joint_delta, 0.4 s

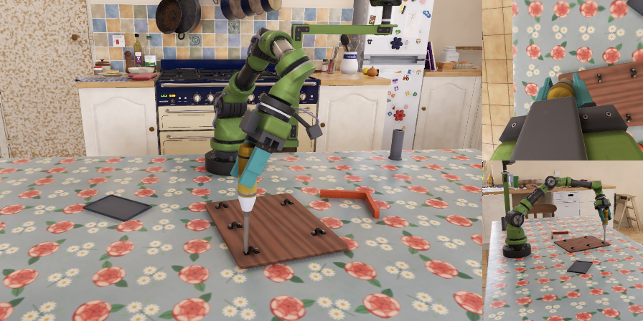R joints -22 48 -29 57 -31 86 58, 571 -13 180, 13 -44 -89, -98 -22 -3, 41. Camera 1259 -83 433, -95 9 -31, 9 100 1

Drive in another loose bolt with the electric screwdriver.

R499501501507502493505460
